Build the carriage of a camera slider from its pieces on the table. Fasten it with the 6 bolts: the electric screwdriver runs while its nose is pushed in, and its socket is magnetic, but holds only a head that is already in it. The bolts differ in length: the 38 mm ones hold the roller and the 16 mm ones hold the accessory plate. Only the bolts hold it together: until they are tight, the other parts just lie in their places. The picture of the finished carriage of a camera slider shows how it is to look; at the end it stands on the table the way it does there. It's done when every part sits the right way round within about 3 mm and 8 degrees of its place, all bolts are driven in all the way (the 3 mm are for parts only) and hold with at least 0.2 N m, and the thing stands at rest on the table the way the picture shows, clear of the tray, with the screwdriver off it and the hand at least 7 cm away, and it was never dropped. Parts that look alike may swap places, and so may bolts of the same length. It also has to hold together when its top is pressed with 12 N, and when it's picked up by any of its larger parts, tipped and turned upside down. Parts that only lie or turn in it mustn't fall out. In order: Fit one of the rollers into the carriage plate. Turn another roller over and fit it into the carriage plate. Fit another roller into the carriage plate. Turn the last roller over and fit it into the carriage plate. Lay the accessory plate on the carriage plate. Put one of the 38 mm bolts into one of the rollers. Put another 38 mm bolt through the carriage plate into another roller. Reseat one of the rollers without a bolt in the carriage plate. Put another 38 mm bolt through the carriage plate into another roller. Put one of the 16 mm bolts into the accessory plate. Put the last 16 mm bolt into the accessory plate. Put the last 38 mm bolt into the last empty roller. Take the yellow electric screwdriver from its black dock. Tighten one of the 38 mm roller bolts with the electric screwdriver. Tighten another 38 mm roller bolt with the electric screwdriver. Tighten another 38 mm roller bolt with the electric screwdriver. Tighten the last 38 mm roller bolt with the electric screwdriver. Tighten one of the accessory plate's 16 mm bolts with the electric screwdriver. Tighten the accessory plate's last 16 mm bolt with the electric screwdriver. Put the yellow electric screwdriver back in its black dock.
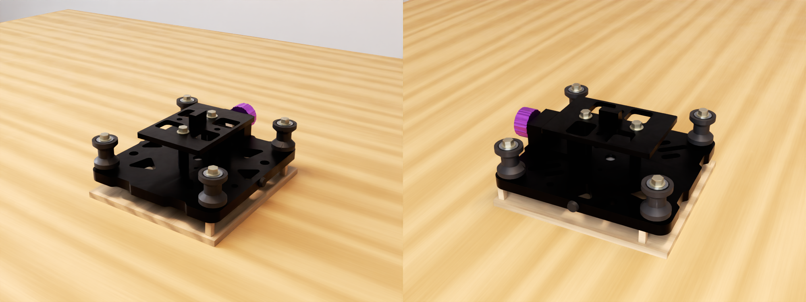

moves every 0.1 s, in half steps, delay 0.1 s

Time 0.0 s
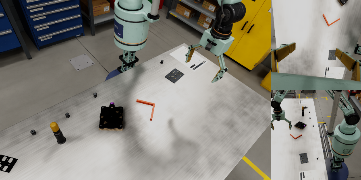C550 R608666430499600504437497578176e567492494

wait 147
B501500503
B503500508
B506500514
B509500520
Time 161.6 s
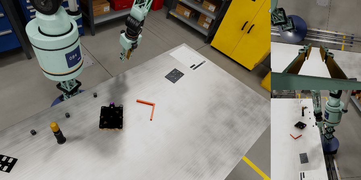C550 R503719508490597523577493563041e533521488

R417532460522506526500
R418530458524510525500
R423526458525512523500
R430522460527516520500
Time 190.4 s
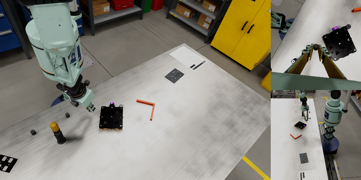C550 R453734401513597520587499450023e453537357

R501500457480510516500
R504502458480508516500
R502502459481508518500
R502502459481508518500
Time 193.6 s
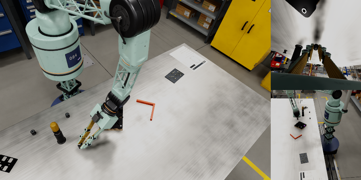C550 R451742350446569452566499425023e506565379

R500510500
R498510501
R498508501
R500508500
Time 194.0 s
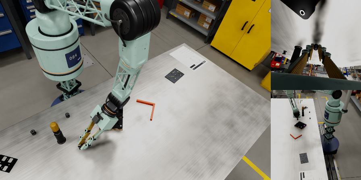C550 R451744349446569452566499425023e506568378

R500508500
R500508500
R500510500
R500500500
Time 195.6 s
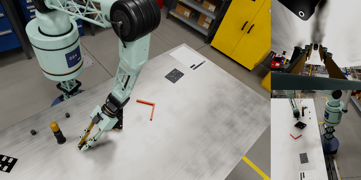C550 R451745349446569452566499425039e507569378

R500494500
R500484500
R500470500
R498460501
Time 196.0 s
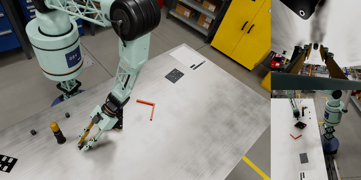C550 R451743349446569452566499425040e506567379

R500462500
hold
R500496500
hold
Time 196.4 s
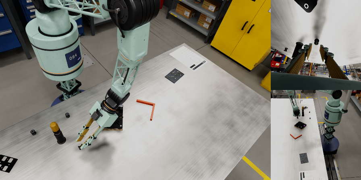C550 R451737350447569452566499425040e505560380

hold
hold
hold
hold
hold
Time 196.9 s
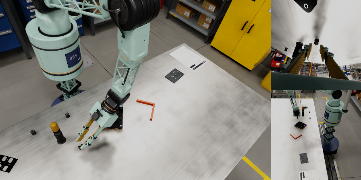C550 R451737350446569452566499425040e505560380

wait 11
R500496500
R500484500
R500476500504502494500
R497482499509506484500
R496492495516508475500
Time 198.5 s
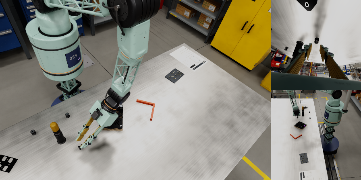C550 R451734350447570452566499425040e504557380

R496498495519508470500
R496498495519508465500
R495498498519508463500
R497498497519508463500
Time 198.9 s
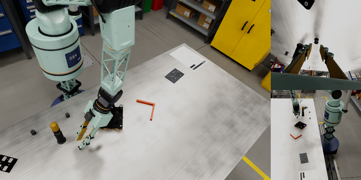C550 R450733349459583463561495421040e489544374

R497498499519508463500
R499500496517506464500
R497500497514504467500
R495500498511502472500
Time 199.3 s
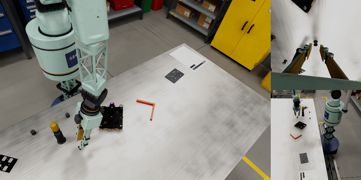C550 R450733348478594474555490417040e470535366

R497500497510502475500
R496498495508500476500
R496498495507500478500
R499500496505500479500
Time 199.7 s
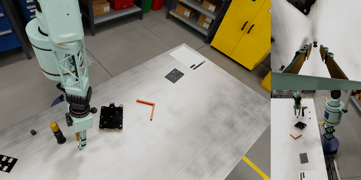C550 R448733348493598480552486416040e455532361

R499500496506500481500
R495500498508500480500
R494500496508500480500
R497500497508500482500
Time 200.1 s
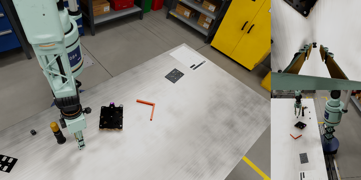C550 R448732347504598483550483415040e444531357

R497502499510498481500
R496502500511498483500
R495502498512498485500
R497500499510496488500
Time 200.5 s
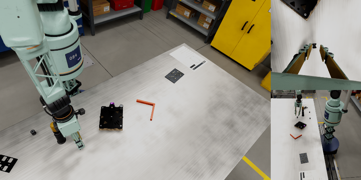C550 R447733347515598489549483414040e434531353

R498502501510494488500
R496502500509494490500
R495502498510492492500
R496504500511492496500
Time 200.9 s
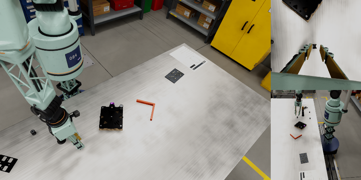C550 R446733346522597496551485415040e426533351

R495504498510490498500
R497504499510488498500
R499504498510488498500
R497508499512488498500
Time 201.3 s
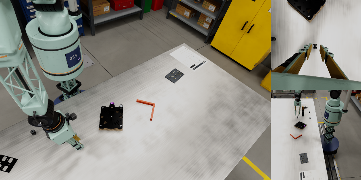C550 R445734346524597504556490418040e423534349

R497510497512488498500
R493514498511488500500
R496522500
R499528498
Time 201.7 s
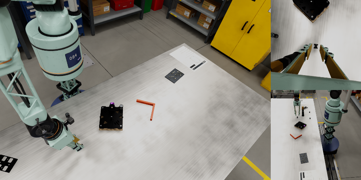C550 R444736345524596514563496422040e421538347

R500518500500500500500
hold
hold
R500500500
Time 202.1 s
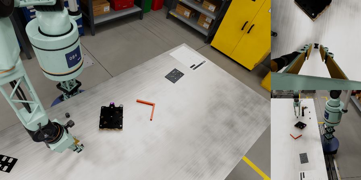C550 R444739345524596516564497423040e422542345

hold
hold
hold
hold
hold
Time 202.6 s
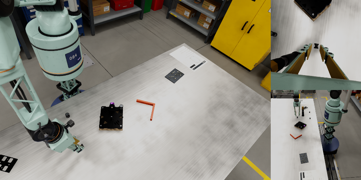C550 R444739345524596515564496423040e422542345

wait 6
R500502500
R502506499
R503510497
R503512497
R502512499
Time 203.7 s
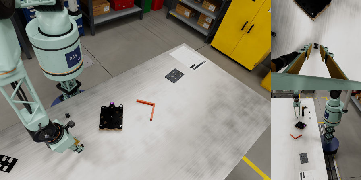C550 R445741344524596515564497423040e422543345

R502510499
R500510500
R500510500
R498510501
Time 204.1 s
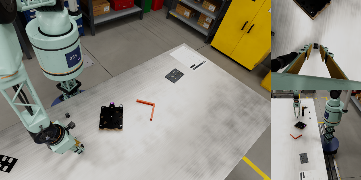C550 R445743344524596515564497423040e422545344

R500510500
R502510499
R504510499
R502510499
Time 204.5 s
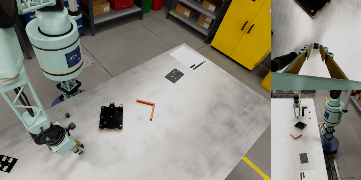C550 R445745344524596515564497423040e423547343

R500510500
R500500500
hold
hold
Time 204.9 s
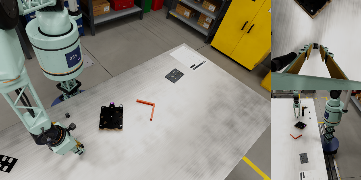C550 R445746344524596515564497423040e423548343

hold
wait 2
R500500500500500500470
hold
hold
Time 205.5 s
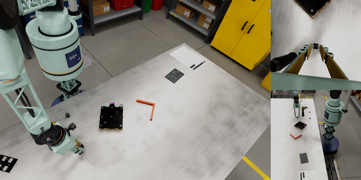C550 R445746344524596515564497423039e423548343

hold
hold
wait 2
R498490501
R498476501
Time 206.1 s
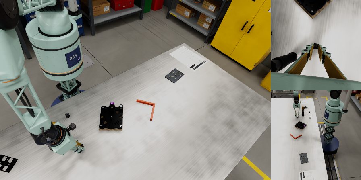C550 R445746344524596515564497423023e423548343

R499462498
R501456497
R502468499502498499500
hold
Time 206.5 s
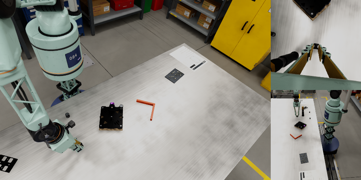C550 R445739344524596515564496423023e422541346

hold
hold
hold
hold
